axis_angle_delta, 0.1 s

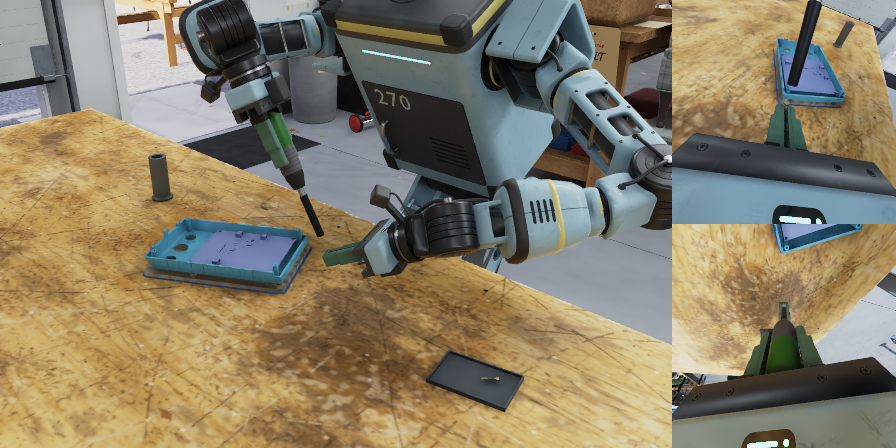R 540 95 252, -14 40 -91, -87 -48 -8, 34. L 513 172 92, 30 -85 -42, -94 -34 1, 3. Base. Camera 1156 832 597, -63 -64 -44, -71 71 -1

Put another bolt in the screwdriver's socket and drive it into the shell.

right position: -0.2 -1.5 1.6; rotation: 0.00 0.00 -1.00 3.5; gripper: 2.4
left position: 0.1 -1.2 0.0; rotation: 0.00 0.00 -1.00 6.5; gripper: 0.0
